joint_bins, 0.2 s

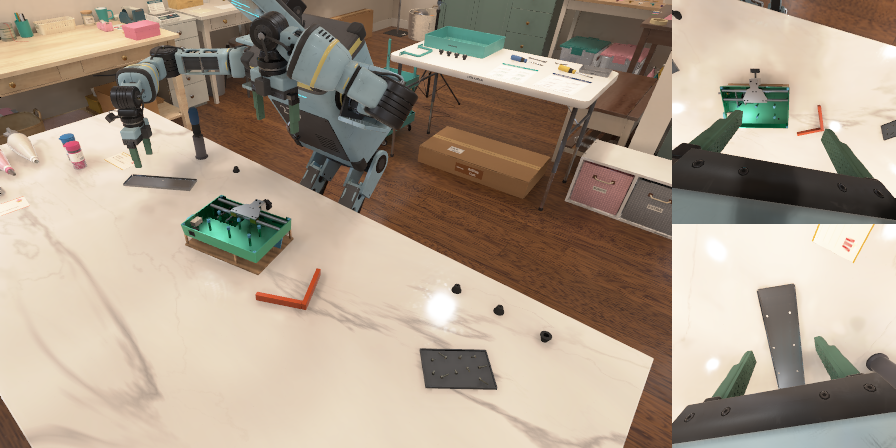R joints 120 58 -92 98 -91 88 -88, 532 -342 98, 0 0 -100, -79 -62 0, 82. L joints 146 47 -76 104 116 -115 65, 437 240 370, 0 0 -100, 0 100 0, 110. Torso joints 354. Base. Camera 1117 1015 827, -61 -52 -60, -65 76 1

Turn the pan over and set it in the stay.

120 126 127 111 125 121 127 190 128 128 128 128 128 128 128 255 128 128 128 128
